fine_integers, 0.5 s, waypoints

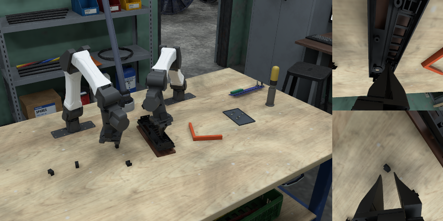R 315 -200 56, -14 11 -98, 62 78 0, 32. L 387 -21 58, 27 6 -96, 15 98 11, 0. Camera 1456 -687 853, -74 48 -48, 54 84 0
31532,-19952,5649,-9792,-28055,-876,3183,38712,-2059,5833,2435,28602,1281,21

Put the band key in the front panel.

31538,-19956,5651,-9798,-28059,-908,3240,38370,-2287,5696,2348,28522,1352,0
